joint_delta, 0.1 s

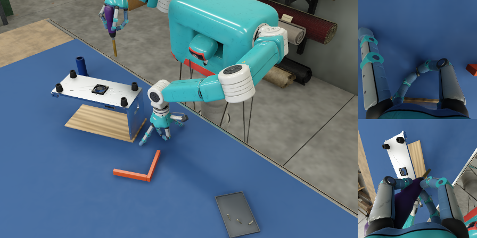R joints 97 69 -47 122 -80 99 110, 410 -201 335, 40 10 -91, -78 55 -29, 24, tips 0 -22 121, 16 0 118, 0 15 118, -20 0 120. L joints 93 37 -98 97 -89 65 157, 446 99 -1, 0 0 -100, 19 98 0, 10, tips 0 11 111, 95 0 110, 0 -12 111, -93 0 112. Torso joints 347. Base. Camera 1054 800 910, -53 -53 -66, -71 70 1

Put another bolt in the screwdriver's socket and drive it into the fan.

R501500500499500501500485t500526482i478489485m499487493r530490479 L499499499498501500498501t500500500i502500498m500500500r497500497 B500500500
